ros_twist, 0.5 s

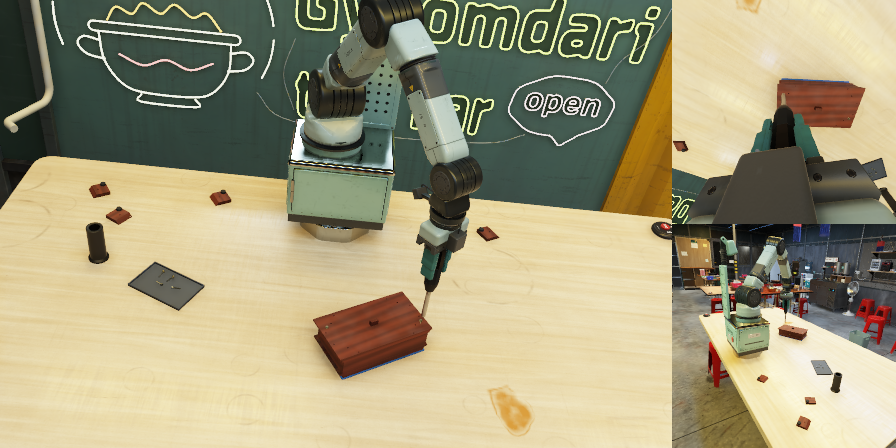R 421 202 986, 0 0 -100, 69 -72 0, 29. Camera 1511 -35 1917, -79 2 -61, -4 99 9

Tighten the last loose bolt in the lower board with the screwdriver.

twist: {linear: {x: -0.005, y: -0.002, z: -0.022}, angular: {x: 0.00, y: 0.00, z: 0.00}}
gripper: {position: 0.000}
